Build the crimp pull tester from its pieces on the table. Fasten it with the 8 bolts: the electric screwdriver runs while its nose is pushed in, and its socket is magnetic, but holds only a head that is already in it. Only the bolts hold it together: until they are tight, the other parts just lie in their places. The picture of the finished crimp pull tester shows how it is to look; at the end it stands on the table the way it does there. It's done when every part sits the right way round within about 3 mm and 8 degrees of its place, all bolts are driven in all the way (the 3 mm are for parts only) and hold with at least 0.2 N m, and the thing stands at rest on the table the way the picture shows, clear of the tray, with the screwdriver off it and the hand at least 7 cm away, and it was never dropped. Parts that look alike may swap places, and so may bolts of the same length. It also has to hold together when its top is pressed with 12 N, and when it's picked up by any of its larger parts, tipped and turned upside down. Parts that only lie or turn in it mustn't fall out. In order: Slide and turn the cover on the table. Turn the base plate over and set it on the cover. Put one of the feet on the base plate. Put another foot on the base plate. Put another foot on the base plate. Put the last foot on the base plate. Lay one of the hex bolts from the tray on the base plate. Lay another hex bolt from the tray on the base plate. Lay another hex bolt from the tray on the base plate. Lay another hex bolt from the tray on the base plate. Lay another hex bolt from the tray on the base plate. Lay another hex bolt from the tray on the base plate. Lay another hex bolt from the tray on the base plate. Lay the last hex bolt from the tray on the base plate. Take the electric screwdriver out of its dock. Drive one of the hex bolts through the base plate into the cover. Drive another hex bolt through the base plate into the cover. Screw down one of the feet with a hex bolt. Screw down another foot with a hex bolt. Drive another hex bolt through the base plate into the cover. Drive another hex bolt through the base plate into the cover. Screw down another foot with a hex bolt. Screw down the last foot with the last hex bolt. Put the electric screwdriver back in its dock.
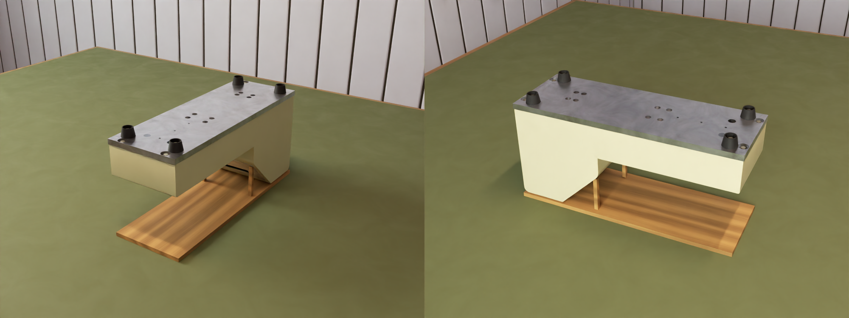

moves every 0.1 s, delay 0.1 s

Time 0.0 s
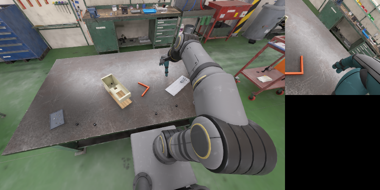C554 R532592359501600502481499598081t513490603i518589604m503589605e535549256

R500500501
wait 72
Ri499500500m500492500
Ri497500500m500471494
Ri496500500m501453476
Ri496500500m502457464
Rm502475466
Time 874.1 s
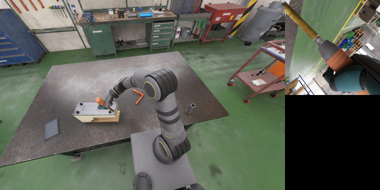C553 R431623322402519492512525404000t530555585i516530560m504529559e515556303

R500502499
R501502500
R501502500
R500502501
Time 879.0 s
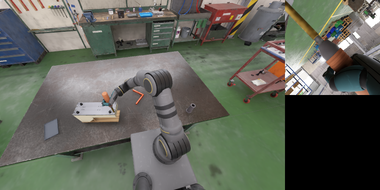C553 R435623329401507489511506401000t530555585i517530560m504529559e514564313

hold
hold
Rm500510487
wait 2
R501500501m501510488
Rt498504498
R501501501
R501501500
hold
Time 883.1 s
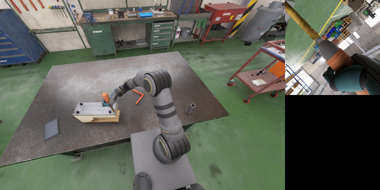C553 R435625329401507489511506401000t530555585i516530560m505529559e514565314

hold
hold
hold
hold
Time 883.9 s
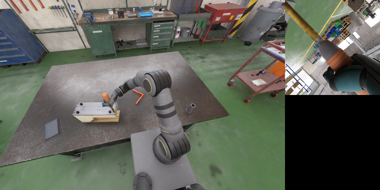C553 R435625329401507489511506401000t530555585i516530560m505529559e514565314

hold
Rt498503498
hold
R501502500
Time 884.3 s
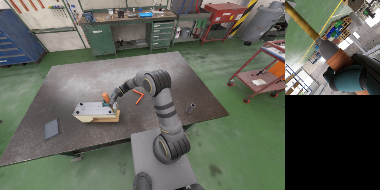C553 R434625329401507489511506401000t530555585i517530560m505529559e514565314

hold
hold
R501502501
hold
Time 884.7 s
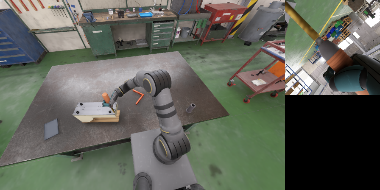C553 R435625329401507489511506401000t530555585i517530560m505529559e514565314

hold
hold
Rt499504498
R501502500
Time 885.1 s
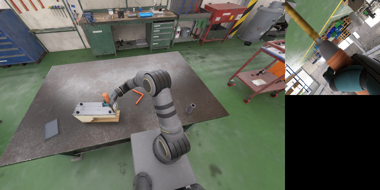C553 R435625329401507489511506401000t530555585i517530560m505529559e514565314

hold
hold
R500502501
hold
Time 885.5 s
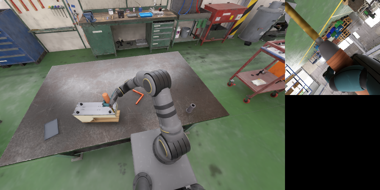C553 R435626329401507489511506401000t530555585i517530560m505529559e514565314

hold
R501502501
hold
hold
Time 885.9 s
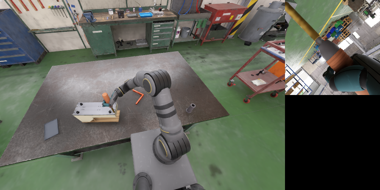C553 R435626329401507489511506401000t530555585i517530560m505529559e514565314

R501502500
hold
R501503500
Ri502508485
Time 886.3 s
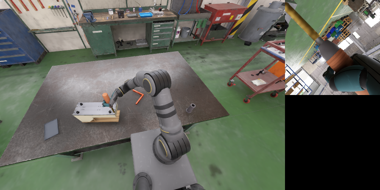C553 R435626329401507489511506401000t530555585i517530560m505529559e514565314

R501502501
Rm500510487
hold
Rt498504498
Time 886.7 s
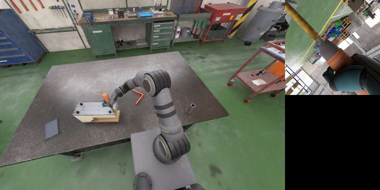C553 R435626329401507489512506401000t530555585i517530560m505529559e513565314

hold
hold
hold
Ri501508485
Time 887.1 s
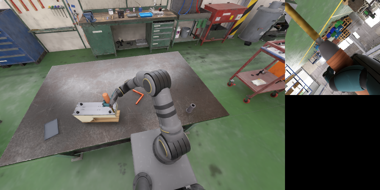C553 R435626329401507489511506401000t530555586i517530560m505529559e514565314

R501499500
R500494500
R501488500
R501483500
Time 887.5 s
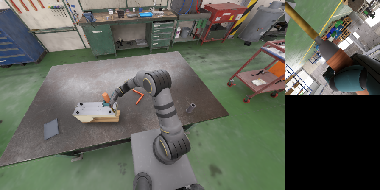C553 R435625329401507489511506401000t530555586i516530560m505529559e514565314

R501479500
R501480500
R501485501
hold
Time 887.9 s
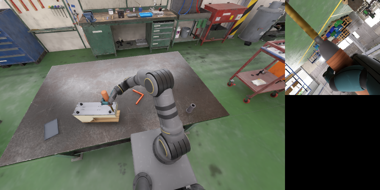C553 R435619329401506489511506401000t530555586i516530560m505529559e515562311

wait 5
Ri502508486
hold
hold
Rm500510487
hold
hold
hold
R501499500500500499500
hold
hold
hold
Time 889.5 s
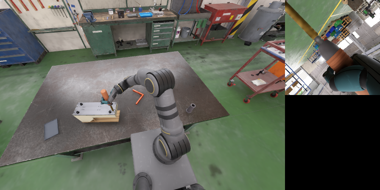C553 R435618329401506489511506401000t530555586i517530560m505529559e515561311

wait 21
R503498498503496501500
R505498495506492504500
R508498492509487506500
R510498491511484507500
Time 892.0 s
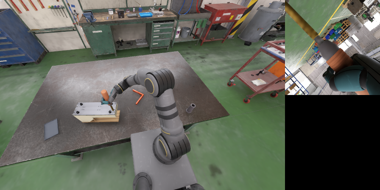C553 R436618328401504484516510402000t530555586i517530560m505529559e515562311

R512498491513482508500
R513499492513482508500
R514500493513482508500
R515501493513482508500
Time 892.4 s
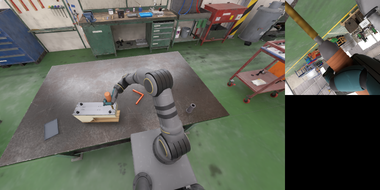C553 R439617325406499466533526409000t530555586i517530560m505529559e515563312

R515503495513481508500
R516504496513481508500
R516505497513481508500
R517505498513482508500
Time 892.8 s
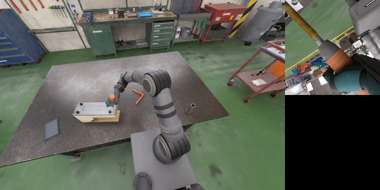C553 R444618322415496447547542422000t530555586i517530560m505529559e514565313

R517507499513482508500
R518508500513482508500
R518509501513482508500
R518509502513481508500
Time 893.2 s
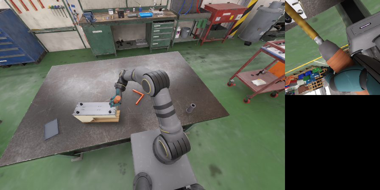C553 R450621321428498430556557440000t530555586i517530560m505529559e513566314

R518510505514481508500
R518510507514481508500
R518511508513482508500i501508486
R518512509513482508500
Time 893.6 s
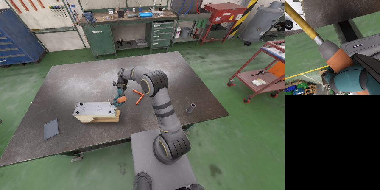C553 R457625322444503417560570462000t530555586i517530560m505529559e512567315

R518513510513482508500
R518513512514482508500
R517513513514482508500
R516514515514482508500
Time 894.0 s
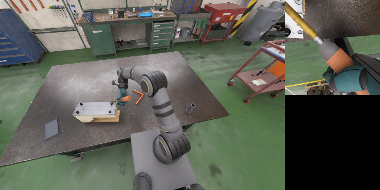C553 R463630325462511408558580485000t530555586i516530560m504529559e511568316

R515514517514481508500t499503498
R514514519513481508500
R514514521514481508500
R513514521513482508500
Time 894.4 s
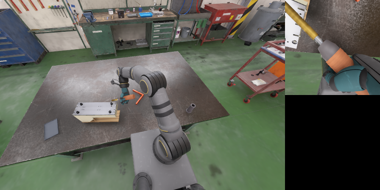C553 R468635331480521404551586508000t530555585i516530560m504529559e511569316

R512513523514482509500
R511512524514482509500t498503498i502508486
R510512526514482509500
R509512526514482508500
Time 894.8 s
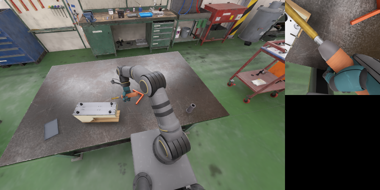C553 R473641339498536407536587533000t530555585i516530560m504529559e511570317

R507510523512484507500
R505508519510487505500
R503505512506492504500
hold
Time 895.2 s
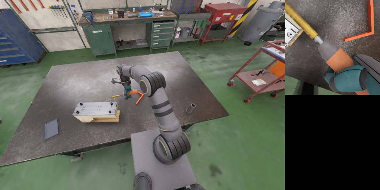C553 R475644346509545411525585546000t530555585i517530560m504529559e510571317

R502500502502499501500
hold
hold
hold
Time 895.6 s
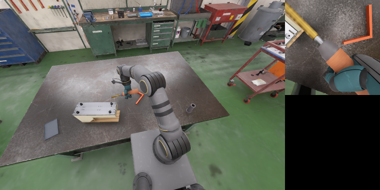C553 R476645347511547413523584548000t530555585i517530560m504529559e510571317

hold
hold
R500499501501500501500
hold
hold
R501499500
Rt499504498m501510488
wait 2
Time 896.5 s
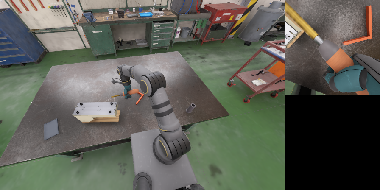C553 R475645347510548413523584549000t530555585i517530560m505529559e511570317

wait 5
Rm500510488
hold
hold
Rm499510488
hold
hold
Rt498504498
Ri501508486
hold
hold
hold
Rm501510488
hold
hold
hold
hold
Ri502508486
hold
hold
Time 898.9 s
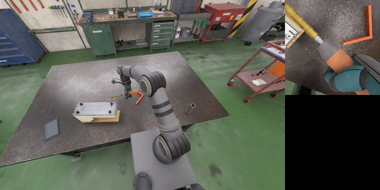C553 R475645347510548413523584549000t530555586i517530560m505529559e511570317

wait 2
R505502493
R510506484t498503498m500510488
R516510474
R520512468500499501500
R519514471
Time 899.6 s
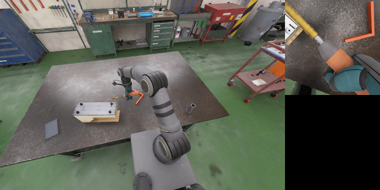C553 R478647343510548413523584549000t530555586i517530560m505529559e512567315

R514515478
R508512487
hold
hold
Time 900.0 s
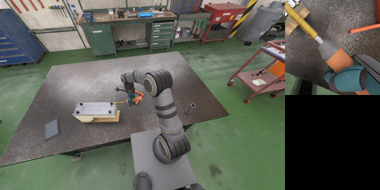C553 R483652334511547413522585548000t530555585i517530560m505529559e514563312

Rm499510488
hold
R501499500501500500500
hold
hold
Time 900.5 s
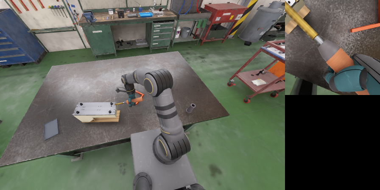C553 R483652334511548413521585549000t530555585i517530560m504529559e515563312

Rt498504498
R501500500m501510488
R501501500
R501502501
R501502501
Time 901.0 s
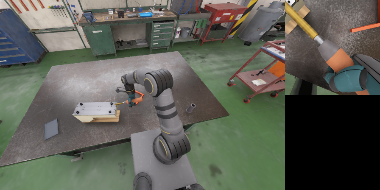C553 R483653334511548413521584549000t530555586i517530560m505529559e515563312

R501502501
R501502500
R501503500
R501498500m500510487
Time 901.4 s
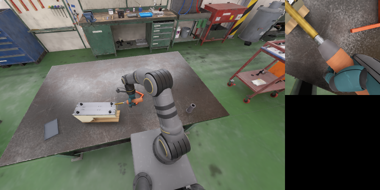C553 R483654334510548413521584549000t530555586i517530560m505529559e514563312

hold
hold
hold
hold
hold
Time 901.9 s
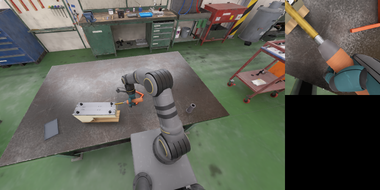C553 R483653334510548413521584549000t530555586i517530560m505529559e515563312

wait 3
R501498500
R502494500
R505491500
R510492501
R512496503
R511500508i501508486
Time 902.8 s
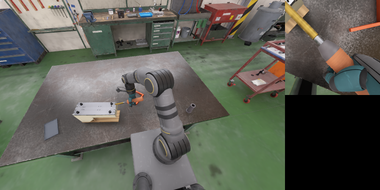C553 R484651334510548413522584549000t530555586i517530560m505529559e515562311

R507503512t499504497
R503504514
R501504513
R501502509
